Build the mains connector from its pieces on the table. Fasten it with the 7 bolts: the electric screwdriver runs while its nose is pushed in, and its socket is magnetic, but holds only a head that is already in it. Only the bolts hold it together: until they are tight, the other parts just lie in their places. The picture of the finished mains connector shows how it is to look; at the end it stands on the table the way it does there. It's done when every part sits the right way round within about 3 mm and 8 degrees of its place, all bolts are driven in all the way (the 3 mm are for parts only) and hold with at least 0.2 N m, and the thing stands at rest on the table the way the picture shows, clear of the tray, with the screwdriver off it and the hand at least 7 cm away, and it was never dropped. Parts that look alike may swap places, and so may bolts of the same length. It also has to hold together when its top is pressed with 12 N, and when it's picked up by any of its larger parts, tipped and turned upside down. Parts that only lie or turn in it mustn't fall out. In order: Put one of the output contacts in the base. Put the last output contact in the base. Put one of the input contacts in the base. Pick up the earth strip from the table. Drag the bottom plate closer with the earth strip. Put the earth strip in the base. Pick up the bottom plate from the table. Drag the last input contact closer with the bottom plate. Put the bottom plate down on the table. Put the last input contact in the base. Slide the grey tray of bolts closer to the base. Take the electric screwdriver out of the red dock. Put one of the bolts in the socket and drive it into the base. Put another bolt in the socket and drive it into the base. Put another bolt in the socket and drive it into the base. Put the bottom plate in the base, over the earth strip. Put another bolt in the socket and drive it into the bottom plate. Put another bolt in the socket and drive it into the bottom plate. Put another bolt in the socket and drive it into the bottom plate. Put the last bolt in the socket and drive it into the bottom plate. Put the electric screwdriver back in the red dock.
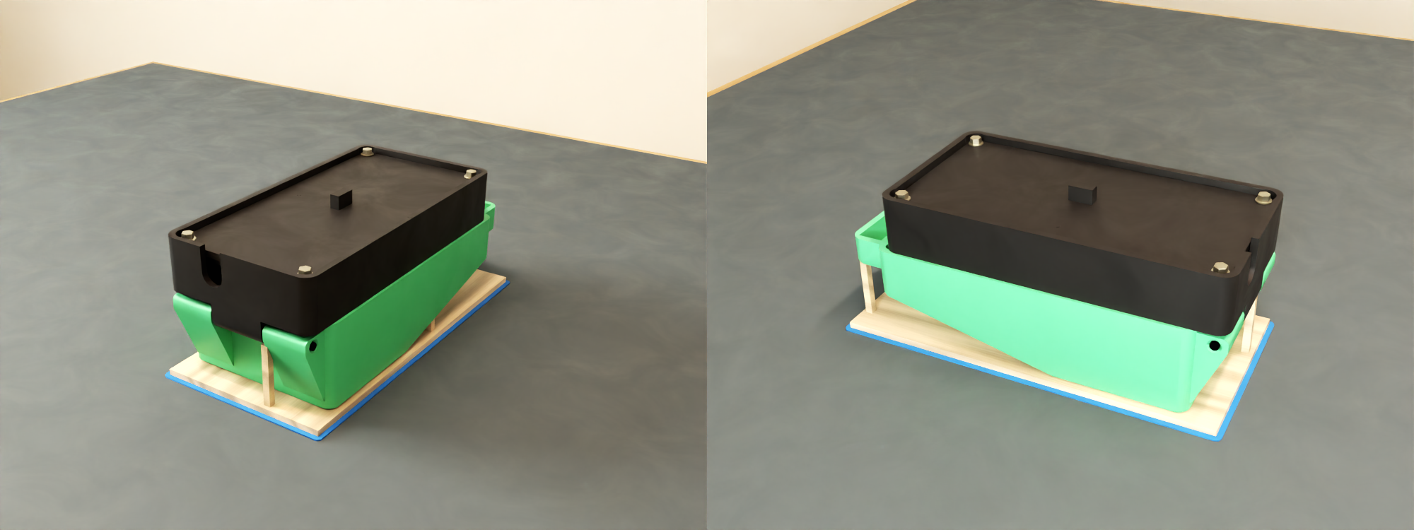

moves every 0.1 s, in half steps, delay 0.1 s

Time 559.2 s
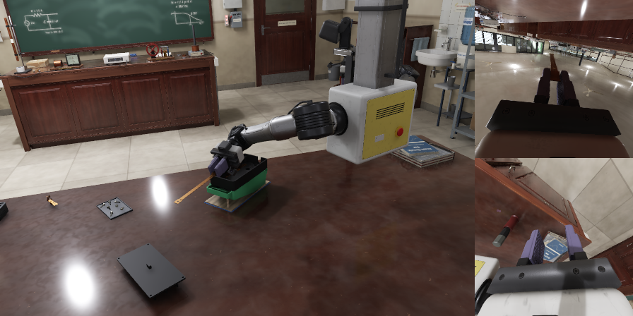C524 R638614738500600499550501587039e709603722 L469622513448531421584500445015e544577493

L499488498e490484490
Re498502501
L502500499e497500495
Re495510503
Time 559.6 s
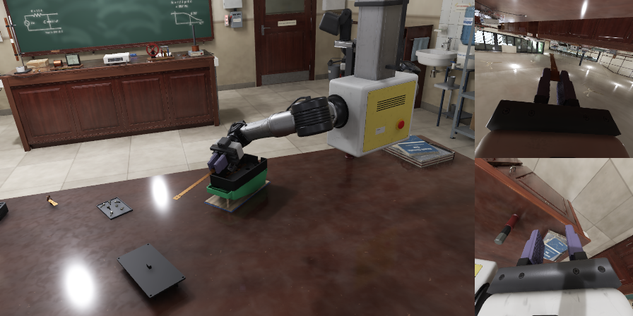C524 R638614738500600499549501587039e710602722 L469621513448532421583500445015e543576492

R500494500 L500496500e496488497
Re498508501
hold
hold
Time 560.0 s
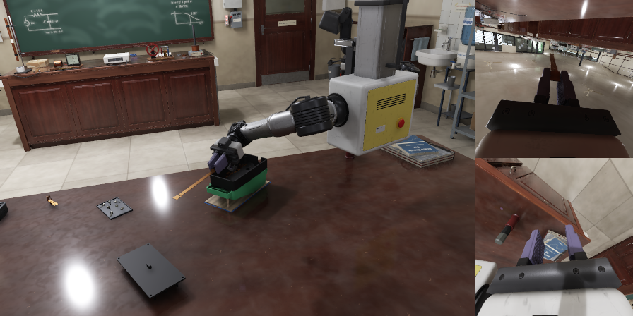C524 R638613738500600500550500587039e710601722 L469621513448532421583500445015e543575492

hold
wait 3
L492498507500502500500
L483498519500506500500
L465498536500510500500
